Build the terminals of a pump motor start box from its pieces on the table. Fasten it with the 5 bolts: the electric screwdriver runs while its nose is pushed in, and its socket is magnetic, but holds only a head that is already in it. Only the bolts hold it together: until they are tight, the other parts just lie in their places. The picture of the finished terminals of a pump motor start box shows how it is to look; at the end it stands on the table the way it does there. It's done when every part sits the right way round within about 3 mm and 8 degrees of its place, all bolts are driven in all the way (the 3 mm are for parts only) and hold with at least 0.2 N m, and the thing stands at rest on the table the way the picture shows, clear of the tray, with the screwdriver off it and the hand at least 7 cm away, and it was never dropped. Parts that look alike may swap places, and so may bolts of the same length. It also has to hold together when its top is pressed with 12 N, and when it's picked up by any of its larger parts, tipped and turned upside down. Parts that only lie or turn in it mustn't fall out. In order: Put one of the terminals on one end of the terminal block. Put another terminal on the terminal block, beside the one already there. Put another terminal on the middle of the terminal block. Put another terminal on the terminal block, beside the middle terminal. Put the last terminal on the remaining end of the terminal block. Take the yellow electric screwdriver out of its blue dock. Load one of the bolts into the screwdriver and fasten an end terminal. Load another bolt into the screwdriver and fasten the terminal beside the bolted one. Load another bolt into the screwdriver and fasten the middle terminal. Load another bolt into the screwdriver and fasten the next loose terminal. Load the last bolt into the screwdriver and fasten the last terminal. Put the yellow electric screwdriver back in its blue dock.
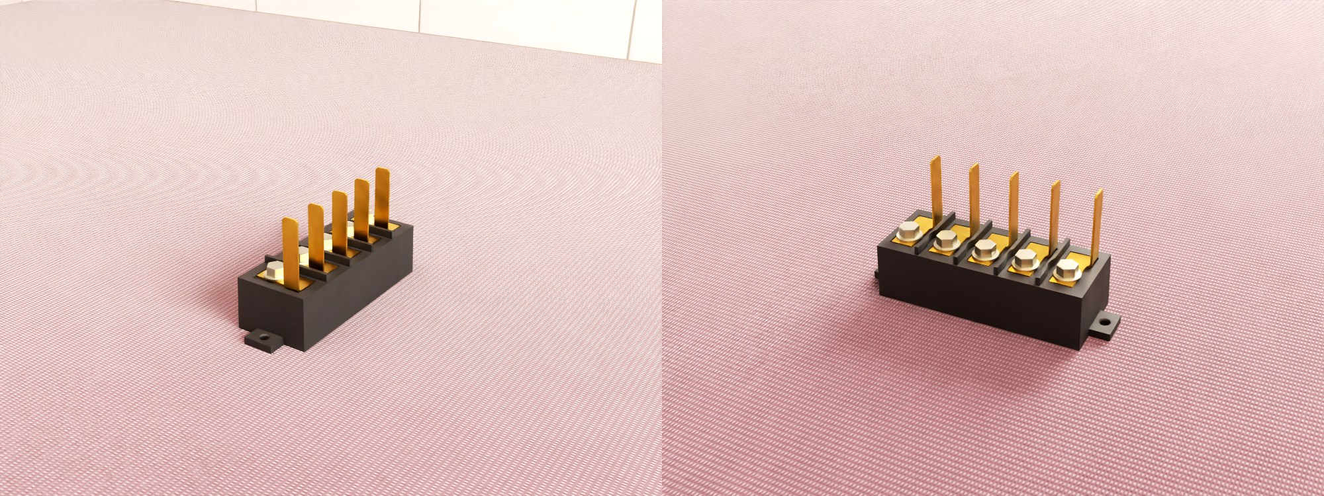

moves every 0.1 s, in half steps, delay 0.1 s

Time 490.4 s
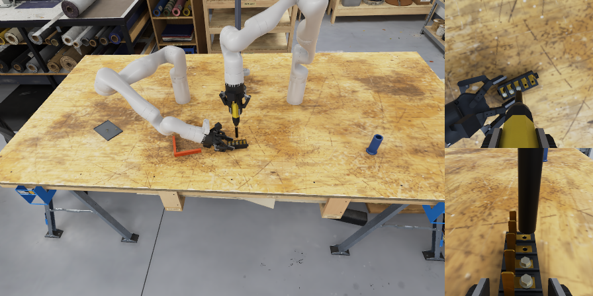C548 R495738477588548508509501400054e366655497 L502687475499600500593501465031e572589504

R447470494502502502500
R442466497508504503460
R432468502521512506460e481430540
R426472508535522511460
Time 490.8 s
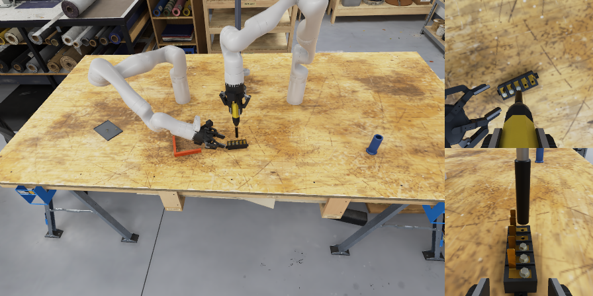C548 R482732477587549508504508400054e360644504 L502687475499600500593501465031e572589504

R421474515547530516500
R417478519554536520474
R413480521556540521500
R411482521558542521500
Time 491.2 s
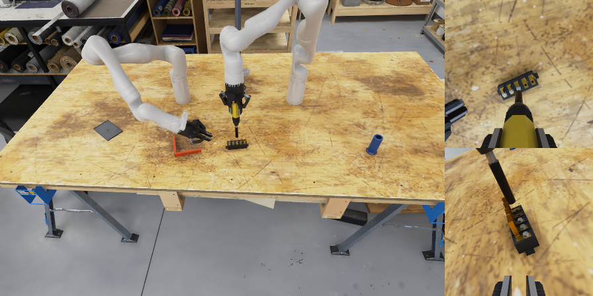C548 R465727480581558506477542412014e362623514 L502687475499600500593501465031e572589504

R413484521556544521500
R417486521552544522500e551414536
R421488521550544520500
R421492521548546520500e554436524
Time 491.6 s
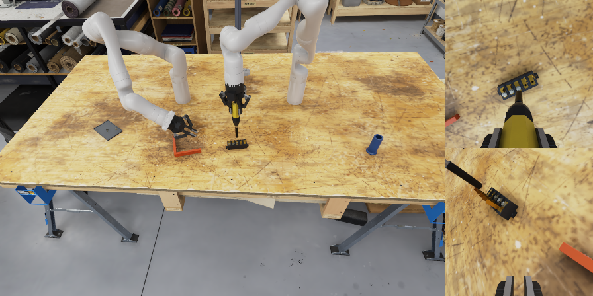C548 R448723485574567505445564446009e371605523 L502687475499600500593501465031e572589504

R419496521548546520500
R421496521546546518500
R421498519542548519500
R421498519540548521500
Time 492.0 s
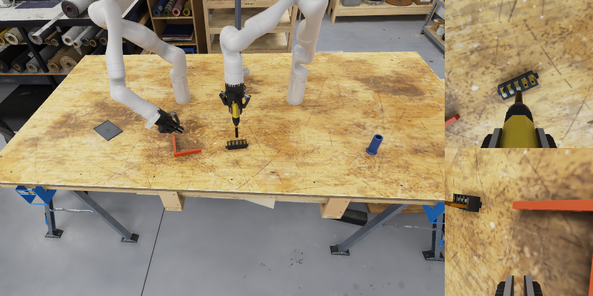C548 R431722488566575503425566491009e380595527 L502687475499600500593501465031e572589504

R423498518540550519500
R421498519538552519500
R421498521538552519500
R423498518536552519500
